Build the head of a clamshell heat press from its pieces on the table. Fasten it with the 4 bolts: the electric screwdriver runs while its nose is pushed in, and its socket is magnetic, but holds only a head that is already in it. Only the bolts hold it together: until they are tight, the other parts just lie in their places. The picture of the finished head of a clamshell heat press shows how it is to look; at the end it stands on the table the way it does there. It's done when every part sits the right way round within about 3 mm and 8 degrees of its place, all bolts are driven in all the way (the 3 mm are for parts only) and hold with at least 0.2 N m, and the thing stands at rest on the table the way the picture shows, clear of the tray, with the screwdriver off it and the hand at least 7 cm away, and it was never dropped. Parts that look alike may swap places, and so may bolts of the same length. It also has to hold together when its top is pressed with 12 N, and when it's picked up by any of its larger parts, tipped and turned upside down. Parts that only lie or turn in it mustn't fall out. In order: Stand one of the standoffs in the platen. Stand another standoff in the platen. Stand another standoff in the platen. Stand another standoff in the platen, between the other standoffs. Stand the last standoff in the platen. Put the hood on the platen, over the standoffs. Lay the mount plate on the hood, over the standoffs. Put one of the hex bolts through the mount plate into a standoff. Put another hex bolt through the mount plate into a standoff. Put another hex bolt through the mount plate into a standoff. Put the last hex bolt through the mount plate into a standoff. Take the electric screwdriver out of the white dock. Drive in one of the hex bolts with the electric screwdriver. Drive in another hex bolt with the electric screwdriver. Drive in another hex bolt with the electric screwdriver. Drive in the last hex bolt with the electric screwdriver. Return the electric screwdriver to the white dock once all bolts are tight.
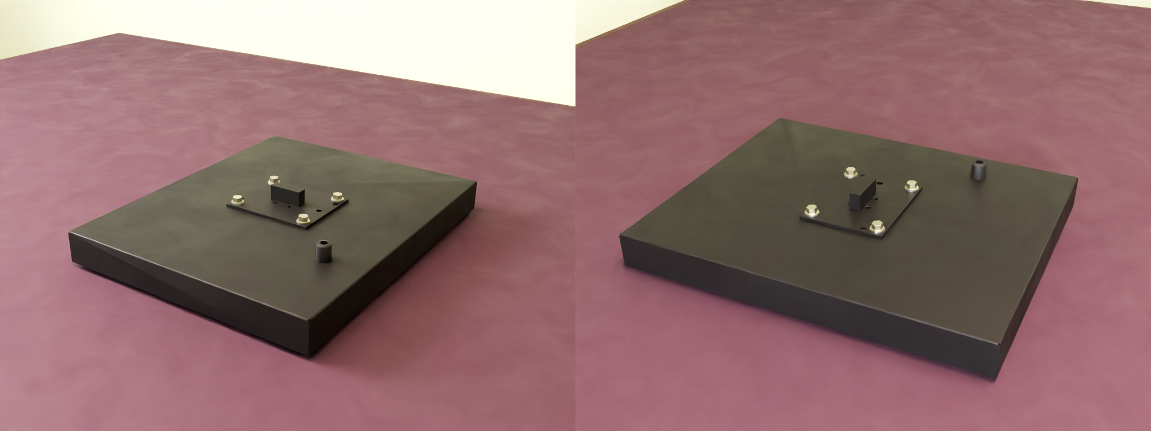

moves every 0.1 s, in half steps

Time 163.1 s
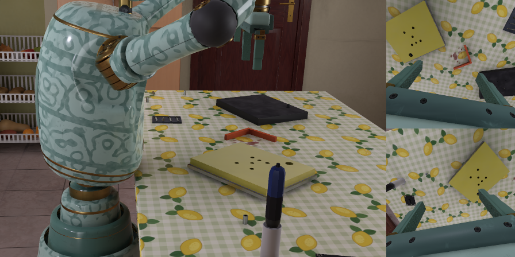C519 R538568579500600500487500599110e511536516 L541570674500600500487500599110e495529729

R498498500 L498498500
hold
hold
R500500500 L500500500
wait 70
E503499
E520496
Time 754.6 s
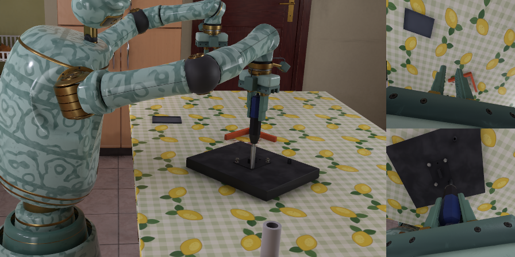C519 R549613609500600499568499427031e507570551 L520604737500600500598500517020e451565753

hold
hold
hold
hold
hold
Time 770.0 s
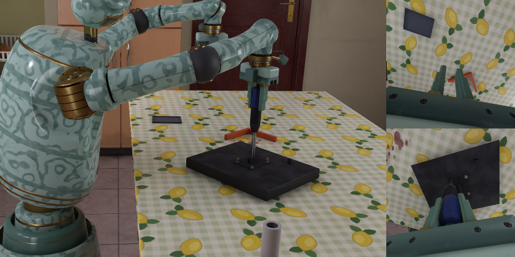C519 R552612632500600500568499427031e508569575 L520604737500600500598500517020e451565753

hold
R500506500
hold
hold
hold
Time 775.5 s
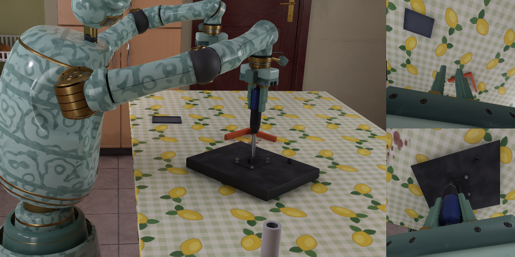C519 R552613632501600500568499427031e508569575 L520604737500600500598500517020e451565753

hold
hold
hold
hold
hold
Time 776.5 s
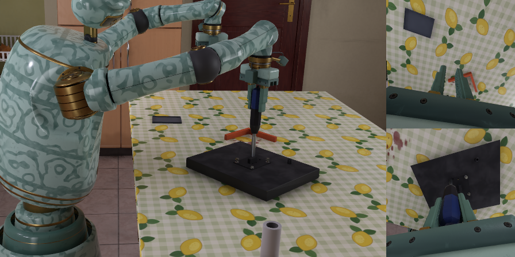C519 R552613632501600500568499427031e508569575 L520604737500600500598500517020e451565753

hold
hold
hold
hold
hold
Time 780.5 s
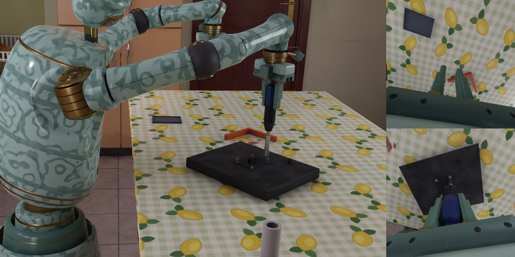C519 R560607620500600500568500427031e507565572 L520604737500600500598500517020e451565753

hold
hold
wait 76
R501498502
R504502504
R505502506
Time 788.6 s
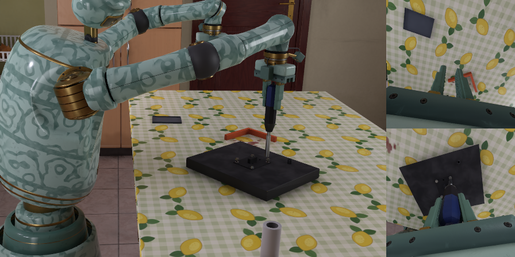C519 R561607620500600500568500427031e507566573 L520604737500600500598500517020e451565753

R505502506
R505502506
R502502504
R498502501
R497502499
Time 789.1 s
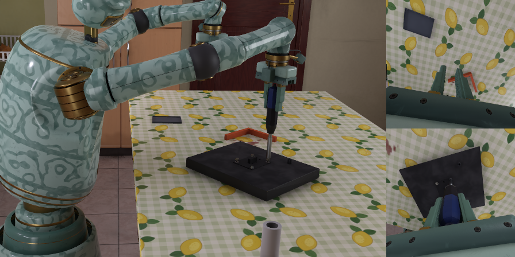C519 R562609622500600500568500427031e507567575 L520604737500600500598500517020e451565753

R497502499
R497504499
R499506498
R500506500
R500506500
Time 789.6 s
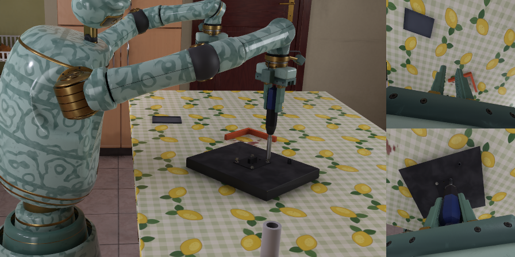C519 R562610621500600500568500427031e508567575 L520604737500600500598500517020e451565753

R500508500
R499508498
R499504498
hold
hold
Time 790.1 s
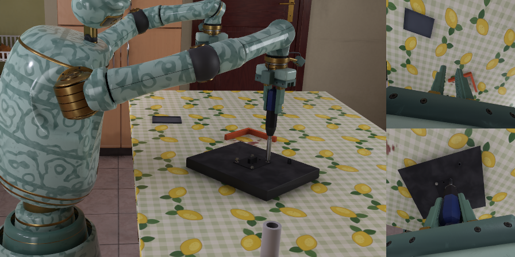C519 R562611621500600500568500427031e508568574 L520604737500600500598500517020e451565753

R500504500
R500506500
hold
hold
hold
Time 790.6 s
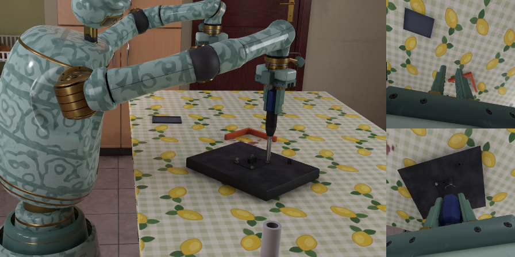C519 R562611621500600500568500427031e508568575 L520604737500600500598500517020e451565753

hold
R499506498
hold
R498506501
hold
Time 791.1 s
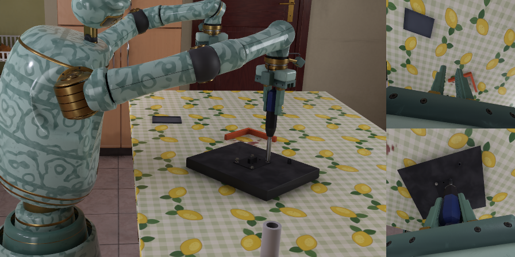C519 R562611621501600500568500427031e508568574 L520604737500600500598500517020e451565753

hold
hold
hold
R500506500
hold
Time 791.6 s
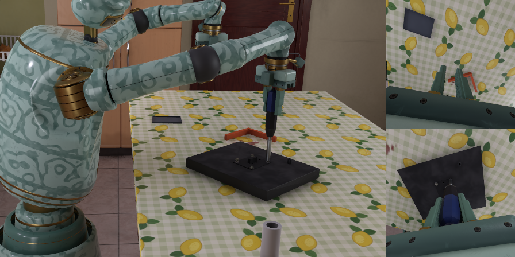C519 R562612621501600500568500427031e508568574 L520604737500600500598500517020e451565753

hold
hold
R500506500
hold
hold
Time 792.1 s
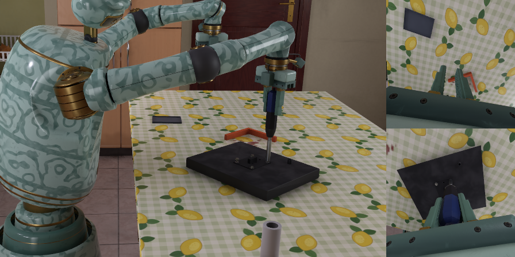C519 R562612621500600500568500427031e508568574 L520604737500600500598500517020e451565753

hold
R497506499
hold
hold
R500504500
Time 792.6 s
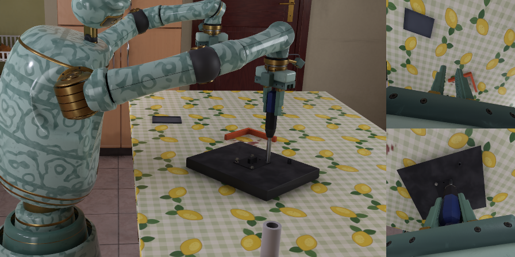C519 R562612621501600500568500427031e508569573 L520604737500600500598500517020e451565753

hold
R500506500
hold
hold
hold
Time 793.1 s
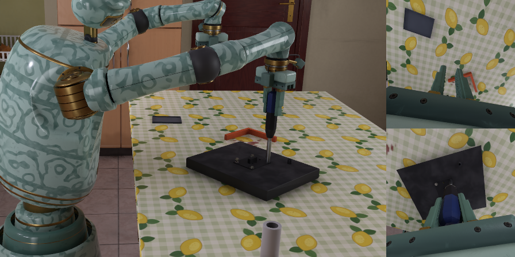C519 R562612621500600500568500427031e508569574 L520604737500600500598500517020e451565753

hold
hold
hold
hold
hold
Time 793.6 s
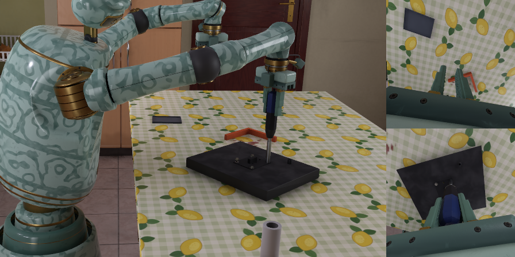C519 R562612621500600500568500427031e508569574 L520604737500600500598500517020e451565753

R499504498
hold
R500506500
hold
hold
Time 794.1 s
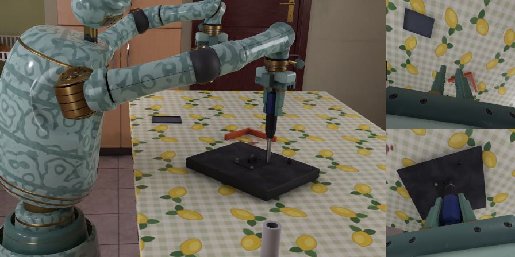C519 R562613621500600500568500427031e508569574 L520604737500600500598500517020e451565753

hold
hold
hold
hold
hold
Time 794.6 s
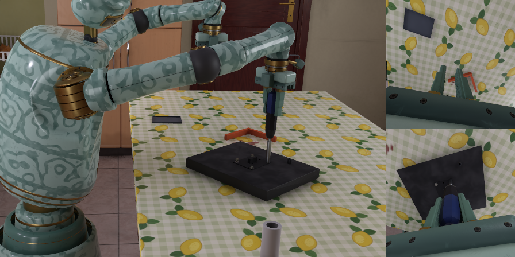C519 R562613621500600500568500427031e508569574 L520604737500600500598500517020e451565753

hold
hold
R500506500
hold
hold
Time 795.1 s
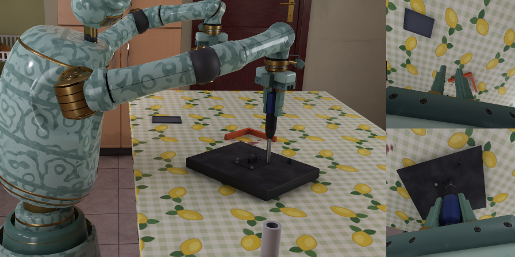C519 R562613621500600500568500427031e508569574 L520604737500600500598500517020e451565753

R499506498
hold
hold
R500506500
hold
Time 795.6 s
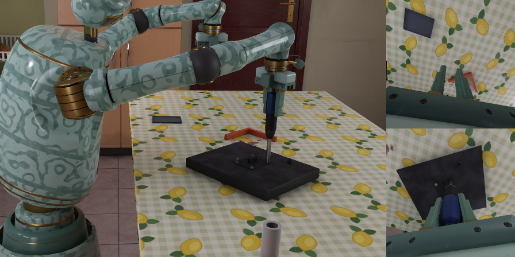C519 R562613621501600500568500427031e508569573 L520604737500600500598500517020e451565753

hold
hold
hold
hold
hold
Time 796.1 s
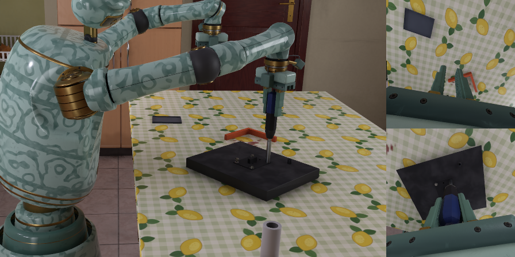C519 R562613621501600500568500427031e508569574 L520604737500600500598500517020e451565753

hold
hold
hold
hold
hold
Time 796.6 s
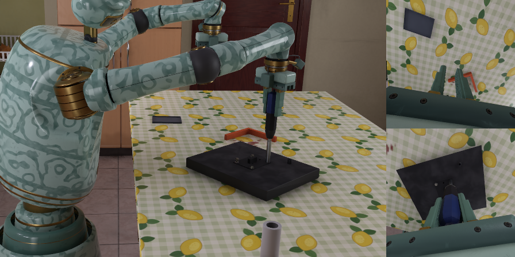C519 R562613621501600500568500427031e508569574 L520604737500600500598500517020e451565753

hold
hold
hold
hold
hold
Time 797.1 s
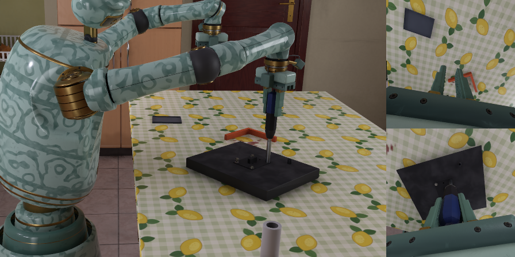C519 R562613621501600500568500427031e508569574 L520604737500600500598500517020e451565753

hold
hold
hold
hold
hold
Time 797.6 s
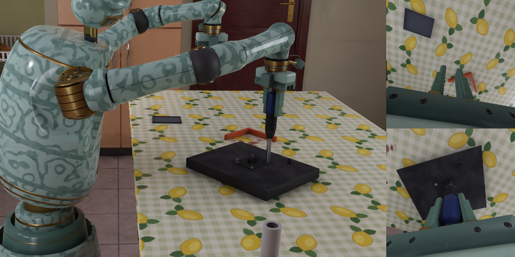C519 R562613621500600500568500427031e508569574 L520604737500600500598500517020e451565753

hold
hold
hold
hold
hold
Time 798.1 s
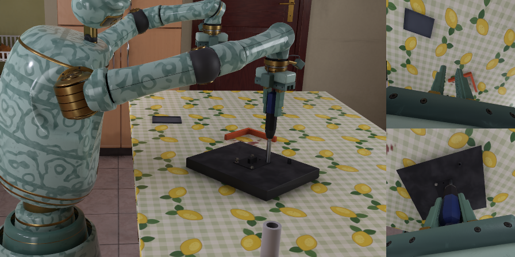C519 R562613621501600500568500427031e508569574 L520604737500600500598500517020e451565753

hold
hold
hold
hold
hold
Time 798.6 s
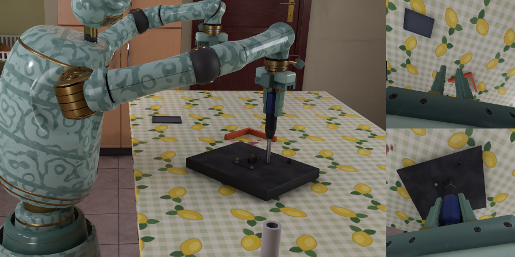C519 R562613621500600500568500427031e508569574 L520604737500600500598500517020e451565753

hold
hold
hold
hold
hold
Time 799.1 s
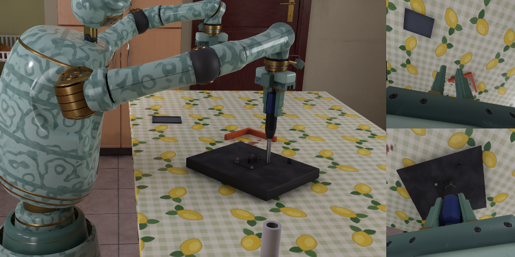C519 R562613621500600500568500427031e508569574 L520604737500600500598500517020e451565753

hold
hold
hold
hold
hold
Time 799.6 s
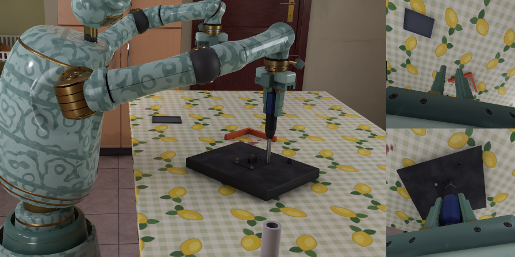C519 R562613621500600500568500427031e508569574 L520604737500600500598500517020e451565753

hold
hold
hold
hold
hold
